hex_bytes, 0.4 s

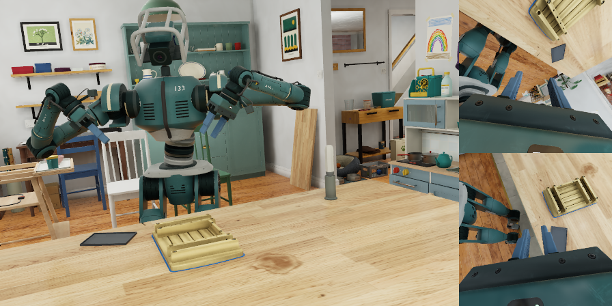R -428 144 1350, 64 77 0, 17 -15 -97, 24. L -79 146 1349, -57 82 0, -51 -36 -78, 52. Base. Camera 447, -1 16 99, 100 8 0

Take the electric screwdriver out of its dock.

800800800800800800C8B8008008008008008008667A18A2AD4
